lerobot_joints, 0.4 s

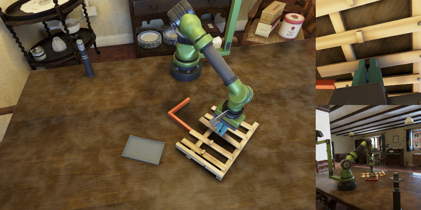R joints 26 46 47 97 -61 73 -112, 428 43 803, -8 -8 -99, 77 63 -11, 7. Camera 884 -242 1508, -66 6 -74, 14 99 -4
{"j1.pos": 26.0, "j2.pos": 45.8, "j3.pos": 47.3, "j4.pos": 97.0, "j5.pos": -61.1, "j6.pos": 72.6, "j7.pos": -112.3, "grip.pos": 7}

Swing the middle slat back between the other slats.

{"j1.pos": 28.1, "j2.pos": 46.6, "j3.pos": 48.1, "j4.pos": 97.2, "j5.pos": -61.6, "j6.pos": 70.6, "j7.pos": -118.6, "grip.pos": 0}
